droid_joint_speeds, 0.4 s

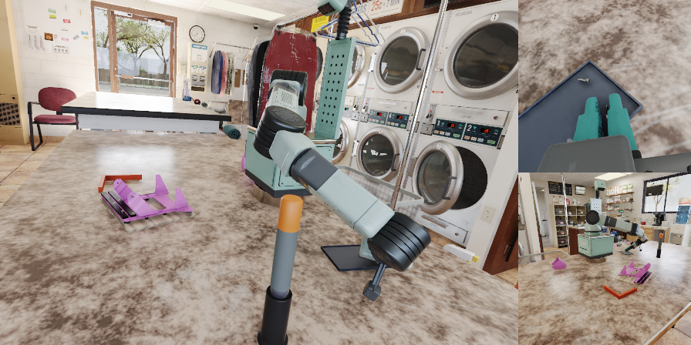R joints -53 104 73 58 -44 92 -120, -32 433 22, -58 -56 -59, -70 72 0, 12. Camera 500 835 371, -42 -86 -28, -91 41 10

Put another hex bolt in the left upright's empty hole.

[0.00, 0.00, 0.00, 0.00, 0.00, 0.00, 0.00, 1.00]
